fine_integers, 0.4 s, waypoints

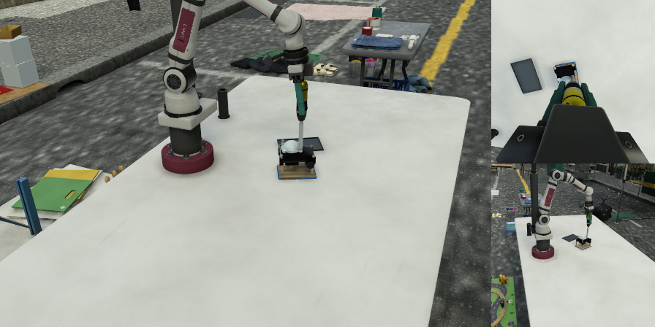R 379 44 985, 14 3 -99, 17 -99 0, 31. Camera 815 -1242 1535, -39 79 -47, 91 42 -4
37936,4389,98495,-31068,-2673,-2177,3067

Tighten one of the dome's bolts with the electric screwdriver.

37917,4378,97978,-31071,-2653,-2171,40
